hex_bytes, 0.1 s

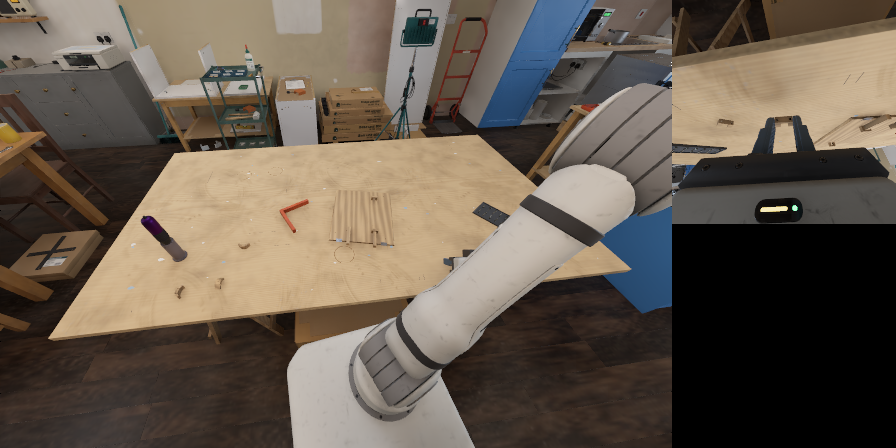R 382 631 403, -9 77 63, -100 -5 -8, 25. Base. Head -14 48. Camera 675, 0 74 67, 100 0 0

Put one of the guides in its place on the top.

7918D28607027DD8AED9F800800800800800
